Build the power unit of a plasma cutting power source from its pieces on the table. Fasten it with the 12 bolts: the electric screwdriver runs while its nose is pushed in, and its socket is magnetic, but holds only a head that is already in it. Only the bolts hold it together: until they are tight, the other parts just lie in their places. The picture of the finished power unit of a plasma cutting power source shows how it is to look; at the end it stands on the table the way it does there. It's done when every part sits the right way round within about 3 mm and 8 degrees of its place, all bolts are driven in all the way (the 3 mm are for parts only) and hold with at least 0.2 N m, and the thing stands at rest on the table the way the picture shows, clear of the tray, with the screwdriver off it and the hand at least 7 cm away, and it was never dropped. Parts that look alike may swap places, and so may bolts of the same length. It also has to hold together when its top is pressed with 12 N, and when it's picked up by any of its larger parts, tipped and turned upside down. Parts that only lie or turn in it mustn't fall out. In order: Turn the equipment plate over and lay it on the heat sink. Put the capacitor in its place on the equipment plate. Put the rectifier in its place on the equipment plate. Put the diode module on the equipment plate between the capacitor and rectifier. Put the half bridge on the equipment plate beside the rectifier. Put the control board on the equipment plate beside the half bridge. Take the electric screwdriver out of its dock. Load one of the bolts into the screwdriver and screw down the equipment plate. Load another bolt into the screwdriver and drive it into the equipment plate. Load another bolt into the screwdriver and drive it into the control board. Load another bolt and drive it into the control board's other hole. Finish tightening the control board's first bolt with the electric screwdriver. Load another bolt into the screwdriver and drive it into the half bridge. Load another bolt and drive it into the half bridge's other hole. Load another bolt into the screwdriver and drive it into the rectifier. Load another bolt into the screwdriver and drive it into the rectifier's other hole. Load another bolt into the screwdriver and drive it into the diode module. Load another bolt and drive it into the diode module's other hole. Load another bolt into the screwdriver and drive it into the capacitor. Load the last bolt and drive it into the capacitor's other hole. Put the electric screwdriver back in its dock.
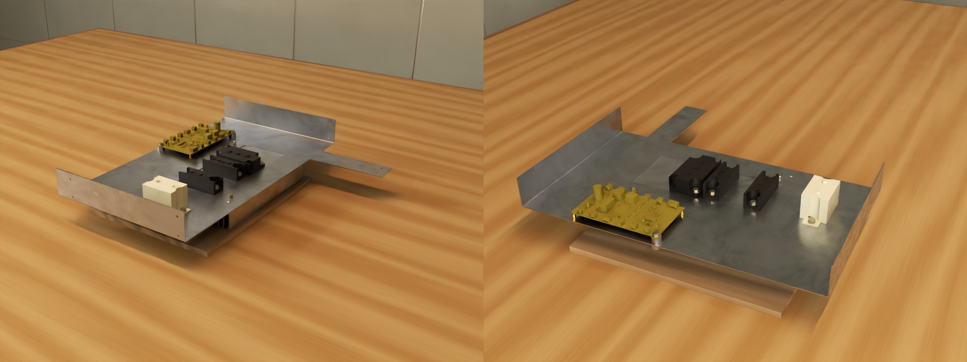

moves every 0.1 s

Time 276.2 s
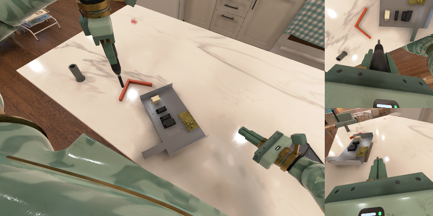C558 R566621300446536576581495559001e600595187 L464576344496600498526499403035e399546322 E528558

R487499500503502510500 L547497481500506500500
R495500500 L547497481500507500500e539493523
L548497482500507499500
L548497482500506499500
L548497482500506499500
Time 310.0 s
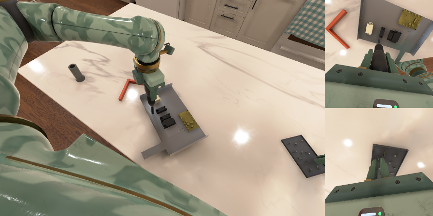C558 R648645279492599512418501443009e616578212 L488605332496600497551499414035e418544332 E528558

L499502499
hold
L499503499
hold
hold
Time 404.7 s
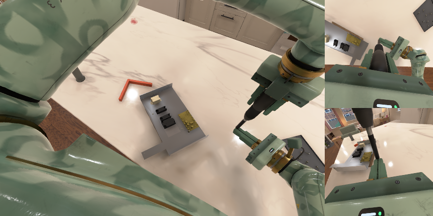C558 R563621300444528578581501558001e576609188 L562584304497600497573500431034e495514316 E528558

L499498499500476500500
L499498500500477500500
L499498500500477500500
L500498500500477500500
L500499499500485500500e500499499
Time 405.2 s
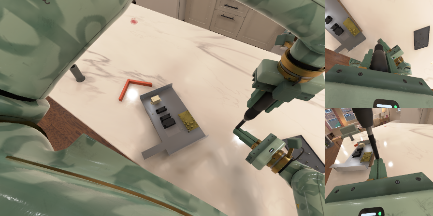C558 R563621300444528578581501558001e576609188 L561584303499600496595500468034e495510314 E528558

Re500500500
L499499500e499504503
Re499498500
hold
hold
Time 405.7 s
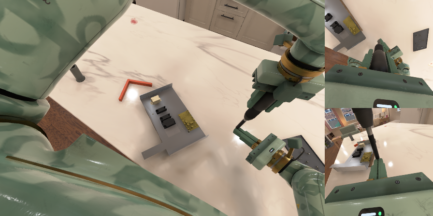C558 R563621300444528578581501558001e576609188 L561584303499600496595500470034e495511314 E528558

hold
hold
hold
hold
hold
hold
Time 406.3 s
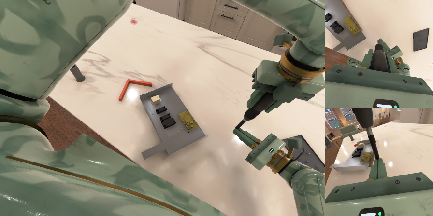C558 R563621300444528578581501558001e576609188 L561584303499600496595500469034e495511314 E528558

hold
hold
hold
hold
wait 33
R500500499500500500514
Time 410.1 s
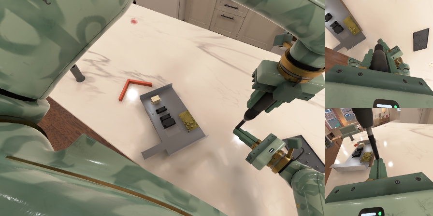C558 R563621300444528578581501558001e576609188 L561584303499600496595500469034e495511314 E528558

R500500499500500500508
hold
hold
hold
L500496499
L499493500
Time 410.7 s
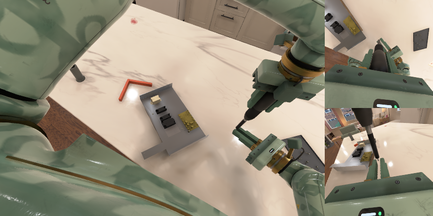C558 R563621300444528578581501558009e576609188 L561583303499600496595500469034e495511314 E528558

L496490503500502500500
R501499498 L491488507500504500500
R503499494501500498500 L482490514500509500500
R507498491502498494500 L473494522500515500500
R512498491504495486500 L466500527500520501500
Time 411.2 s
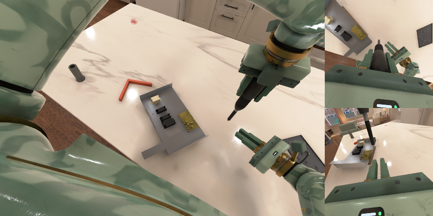C558 R565621297445531577580494560009e577608186 L552580311498600496588500453034e487509320 E528558

R516498491508492478500 L461506530500522501500
R519500492511488469500 L459511531500522501500
R519501494513485463500 L460514531500522501500
R521502494514482461500e516493505 L463518530500522501500
R522503493513480462500 L466521528500520501500
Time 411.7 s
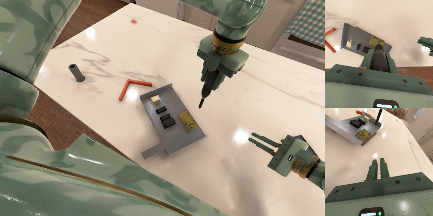C558 R576622293450548572540439569009e586604186 L533588329496600498562500421034e466517332 E528558

R522503493513479463500 L473522522500515501500
R522503493513476463500 L481523515500510501500
R521504493512474464500 L491520507500505500500
R522504493512473465500e515491507 L497517502
R523504492511471466500 L500511500
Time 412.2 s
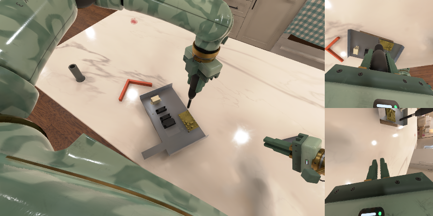C558 R589626289457565563459424551009e596599189 L526599335495600498551501414034e458527336 E528558

R522505492510470468500 L500505499
R523506493510468469500e513492510
R523506494509467470500 L500500499
R523505494508465472500 L500499500
R522505493507464473500
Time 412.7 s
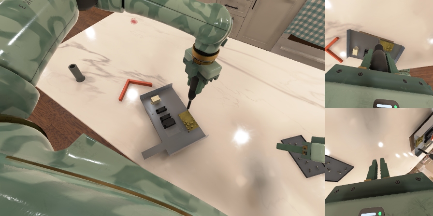C558 R605629285463580547407464488009e604593195 L526600335495600498551501414034e458528336 E528558

R523506492506463474500e508493511
R523507491505462476500
R522508492504460478500
R522508492503460479500
R523508492503459481500e503497513
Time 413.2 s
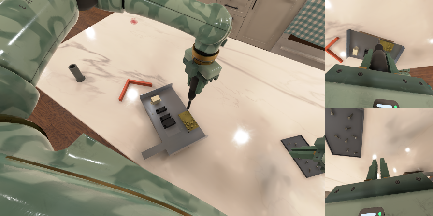C558 R617632283469590529430499429009e608590200 L526601335495600498551501414034e458528336 E528558

R523509492502458483500
R523509492501457484500
R524509493499456485500
R523509493498457488500
R523509492497457489500e500498515
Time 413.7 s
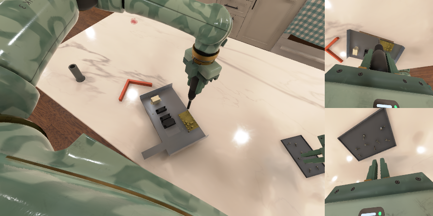C558 R629637281479597506506508400009e609587208 L526600335495600498551501414034e458528336 E528558

R520510493497461491500
R517512494497466493500
R512512496498477496500
R506512498499487498500
R502509499
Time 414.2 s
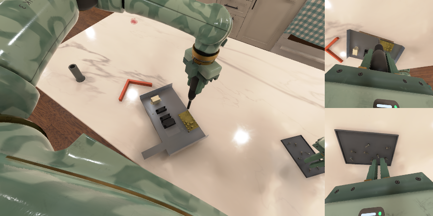C558 R635644279487599494550501414009e609587213 L526600335495600498551501414034e458528336 E528558

R500505500500499499500
R499502500
hold
hold
R500500499
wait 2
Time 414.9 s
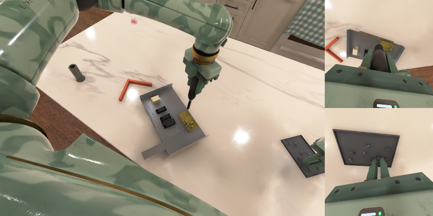C558 R635645279487599494550501414009e608588213 L526600335495600498551501414034e458528336 E528558

R500499500
hold
hold
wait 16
L500498498
L500499498
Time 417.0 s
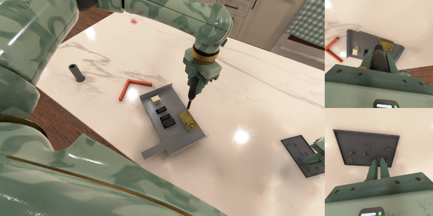C558 R635645279487599494550501414009e608588213 L526600335495600498551501414034e458528336 E528558

L500501499
L499502499
hold
L500500500
hold
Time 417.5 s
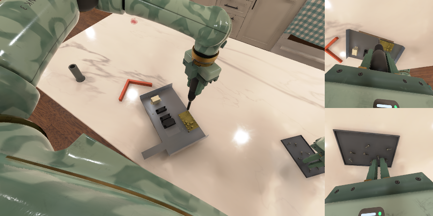C558 R635645279487599494550501414009e608588213 L526602335495600498551501414034e459529336 E528558

L500500499
hold
L499500499
hold
L500500500
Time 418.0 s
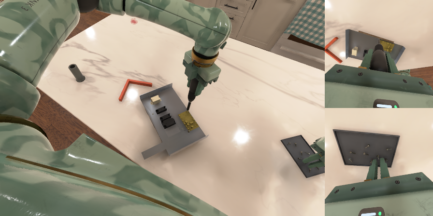C558 R635645279487599494550501414009e608588213 L526602334495600498551501414034e459529336 E528558

L500500500
L500500499
L500500499
L499501499
hold
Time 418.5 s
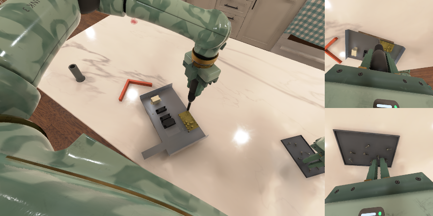C558 R635645279487599494550501414009e608588213 L526603335495600498551501414034e459530336 E528558

L500500500
L500500500
L500501500
hold
hold
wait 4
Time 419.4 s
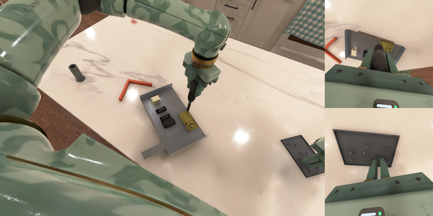C558 R635645279487599494550501414009e608588214 L527604335495600498551500414034e459530336 E528558

Le499506501
hold
hold
L499500500
hold
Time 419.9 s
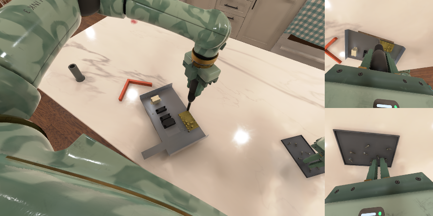C558 R635644279488599494550501414009e608588213 L526603334495600498551500414034e459531336 E528558

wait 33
L500501500
L500502500
hold
L499502500
hold
L500503500
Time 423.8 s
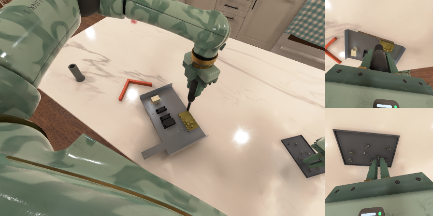C558 R635644279488599494550501414009e608588213 L526603334496600498551500414034e458531336 E528558

hold
hold
hold
hold
hold
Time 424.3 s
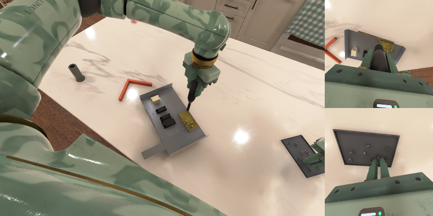C558 R635644279488599494550501414009e608588213 L526604335495600498551501414034e459531336 E528558

L499503500
hold
hold
L500502500
hold
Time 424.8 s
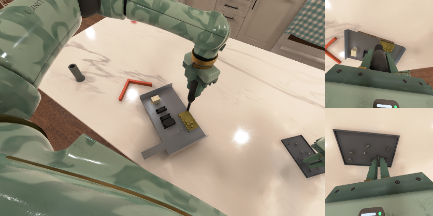C558 R635644279487599494550501414009e608588213 L526604335495600498551501414034e459531336 E528558

hold
hold
hold
hold
hold
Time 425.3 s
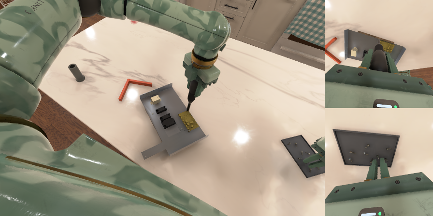C558 R635644279488599494550501414009e608588213 L526604334495600498551501414034e459531336 E528558

hold
L499503500
R499501499
R499503500
R500504500 L500502500
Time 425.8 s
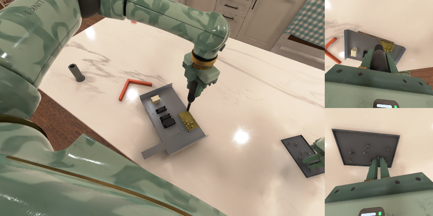C558 R634645279488599494550501414009e608588213 L526604335496600498551500414034e458532336 E528558

R500504500
R499504500 L500503500
R499503500
R499503500
R500503500
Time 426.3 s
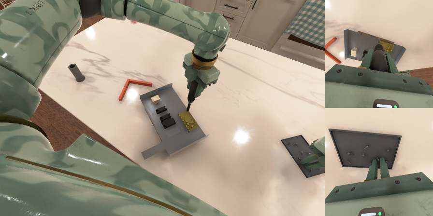C558 R634647279487599494550501414009e608589214 L526604335495600498551501414034e459532336 E528558

hold
L499503500
R500501500500501500490
hold
L500503500
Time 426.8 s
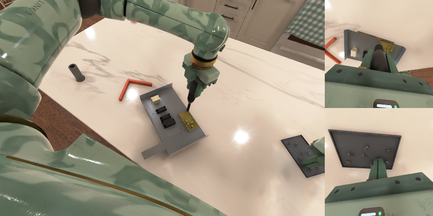C558 R634647279488599494550501413001e608589214 L526605335496600498551500414034e459532337 E528558

hold
R500501500
hold
hold
L500503500
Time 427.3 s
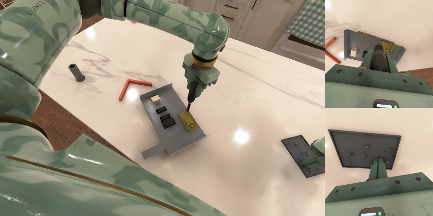C558 R634647279488599494550501413001e608589214 L527605335496600498551500414034e459532337 E528558

hold
hold
hold
hold
hold
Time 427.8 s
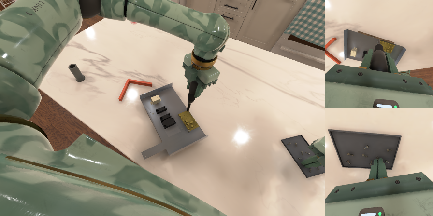C558 R634647279488599494550501413001e608589214 L527605335495600498551500414034e459532337 E528558

L500504500
hold
L500503500
hold
hold
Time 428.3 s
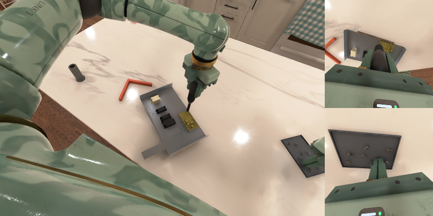C558 R634647279488599494550501413001e608589214 L527605335495600498551501414034e459532337 E528558

hold
hold
hold
hold
hold
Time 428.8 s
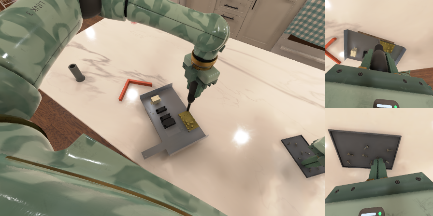C558 R634647279488599494550501413001e608589214 L527605335495600498551501414034e459532337 E528558

hold
hold
hold
hold
hold
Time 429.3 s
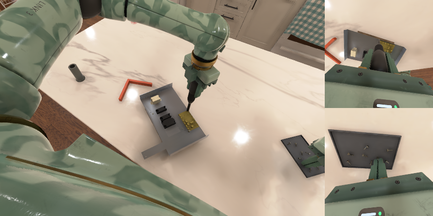C558 R634647279488599494550501413001e608589214 L527605335495600498551501414034e459532337 E528558

hold
Le499508500
hold
hold
hold
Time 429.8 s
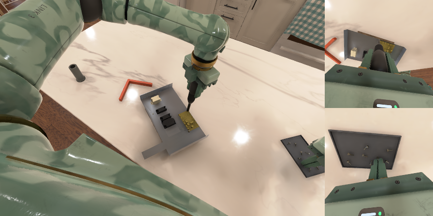C558 R635648279488599494550501413001e607589214 L527605335495600498551501414034e459534337 E528558

hold
hold
hold
hold
hold
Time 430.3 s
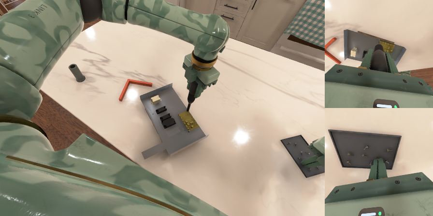C558 R635648279488599494550501413001e607589214 L527605335495600498551501414034e459534337 E528558

hold
hold
hold
hold
hold
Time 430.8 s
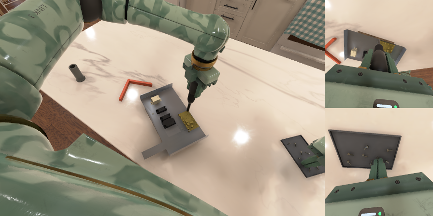C558 R635648279488599494550501413001e607589214 L527605335495600498551501414034e459534337 E528558

hold
hold
hold
hold
hold
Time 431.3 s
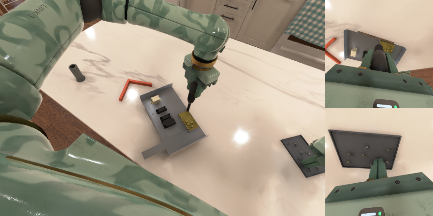C558 R635648279488599494550501413001e607589214 L527605335495600498551501414034e459534337 E528558

hold
hold
hold
hold
hold
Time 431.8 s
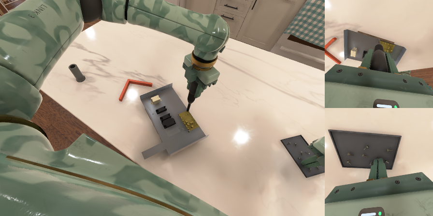C558 R635648279488599494550501413001e607589214 L527605335495600498551501414034e459534337 E528558

hold
hold
hold
hold
hold
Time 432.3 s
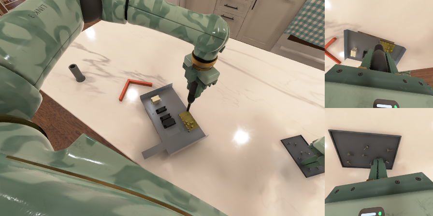C558 R635648279488599494550501413001e607589214 L527605335495600498551501414034e459534337 E528558

hold
hold
hold
hold
L499501500
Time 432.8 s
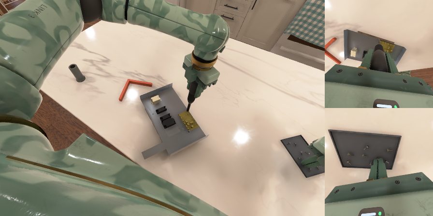C558 R635648279488599494550501413001e607589214 L527605335495600498551501414034e459534337 E528558

L499498500
L499493500
L500487498
L500480491500500501500
L500479480
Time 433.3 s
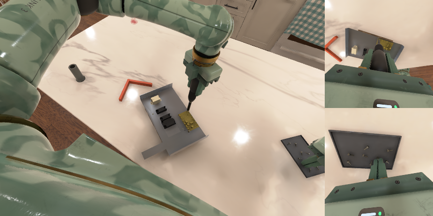C558 R635648279488599494550501413001e607589214 L526599332495600498551501414034e458530336 E528558

L500484466
L500491458
L500499458
L500505466
L499510479
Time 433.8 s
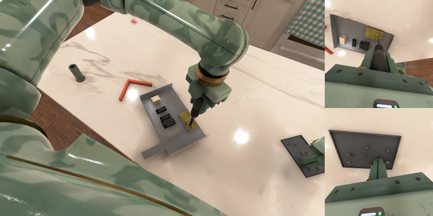C558 R635648279488599494550501413001e607589214 L526598313495600498551501414034e462525335 E528558

L499512489
L500509496
L500504498
hold
hold
L500499500
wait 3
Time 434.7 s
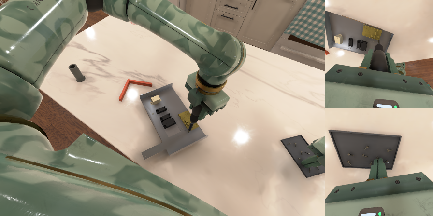C558 R635648279488599494550501413001e607589214 L526602311495600498551501414034e464528335 E528558

hold
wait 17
L499499500
L499500500
L499501499500500499500
L499501499
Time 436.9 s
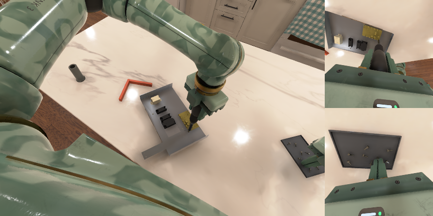C558 R635648279488599494550501413001e607589214 L526602311496600498551500414034e463528335 E528558

L499501499
L499501500
L500501500
L500501500
hold
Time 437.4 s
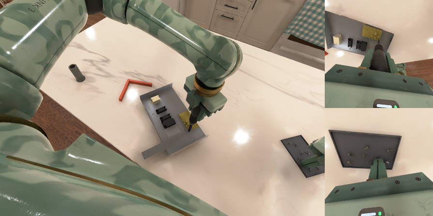C558 R635648279488599494550501413001e607589214 L525604311496600498551500414034e463529335 E528558

hold
hold
L500499499
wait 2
Le502492499
L500499500
